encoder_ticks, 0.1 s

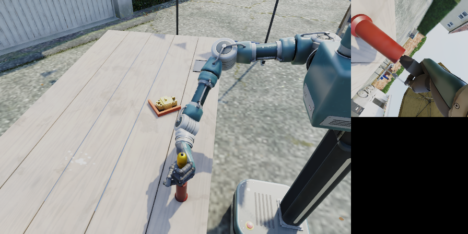R joints 84 0 -118 73 49 29 -55, 523 333 922, 56 83 -7, -83 55 -10, 0, tips 10 51 119, 20 37 118, 6 40 72, -10 40 71, -22 38 68. Torso joints 659. Base. Camera 422 677 1538, 15 -71 -69, -98 -20 -1
3006,2048,700,2876,2611,2379,1418,0,10,51,119,20,37,118,6,40,72,-10,40,71,-22,38,68,659,0,0,2048

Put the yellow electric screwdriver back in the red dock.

3008,2046,698,2876,2611,2377,1423,0,18,72,108,21,27,110,7,40,69,-10,40,67,-21,39,60,659,0,0,2048
